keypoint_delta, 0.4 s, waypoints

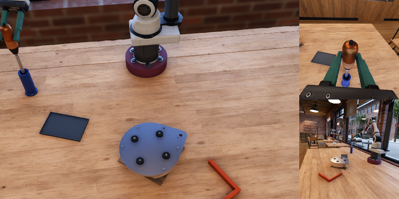R -449 686 833, -8 48 -88, -100 0 8, 35. Camera 954, 0 77 64, 100 0 0

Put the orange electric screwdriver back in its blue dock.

R499544501490499500509499499
